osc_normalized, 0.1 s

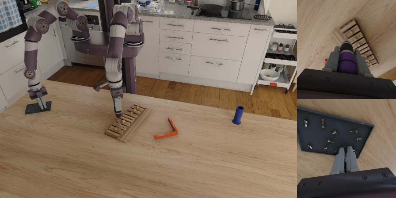R 461 -293 22, 12 16 -98, -79 61 1, 8. L 557 242 191, 0 0 -100, -86 -50 0, 36. Base. Camera 1396 602 876, -79 -19 -58, -23 97 0

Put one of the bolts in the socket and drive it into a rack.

[0.000, -0.001, -0.010, 0.000, 0.000, 0.000, 0.81, 0.000, 0.002, -0.007, 0.000, 0.000, 0.000, 0.45, 0.000, 0.000, 0.000]
